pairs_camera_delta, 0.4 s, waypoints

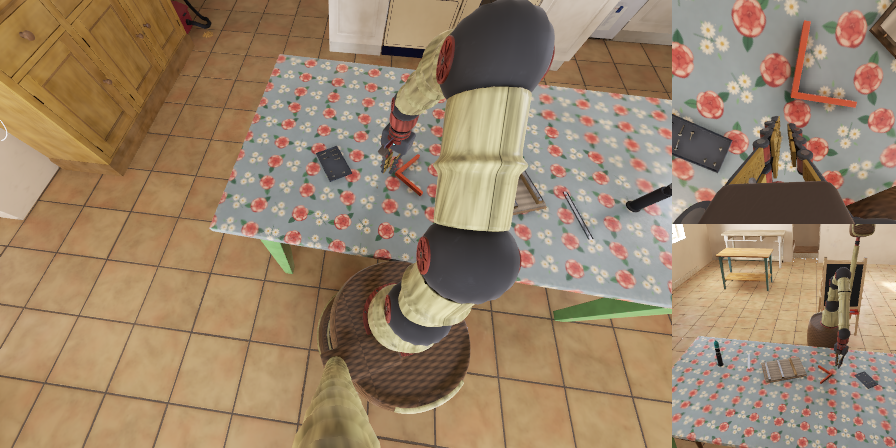R 191 -204 940, 1 40 92, 80 54 -25, 11. Base. Camera 1623, 0 -40 -91

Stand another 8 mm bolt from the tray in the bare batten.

position x=-146 y=-25 z=+19 rotation rx=+0.1 ry=+7.6 rz=+19.4 | base forward=+0 left=+0 turn_left=+0.0
